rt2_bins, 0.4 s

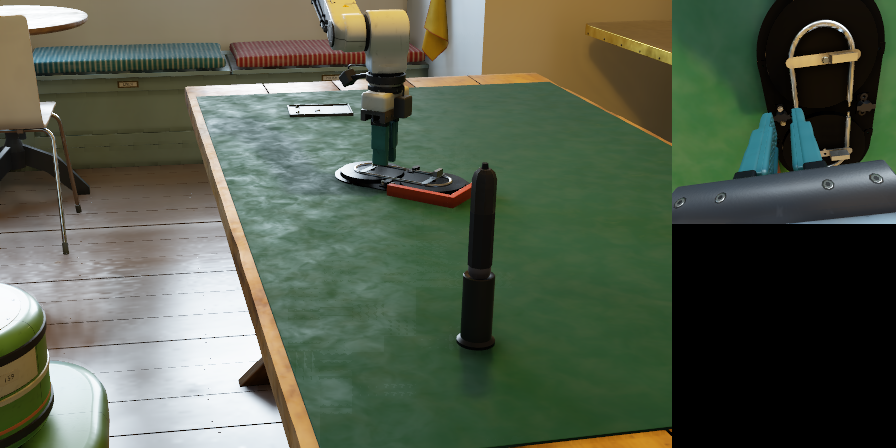R 765 -169 60, 0 0 -100, 66 75 0, 19. Base. Camera 335 -1912 578, 18 92 -34, 98 -19 0

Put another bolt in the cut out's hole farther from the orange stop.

0 124 183 147 128 128 207 204 128 128 128
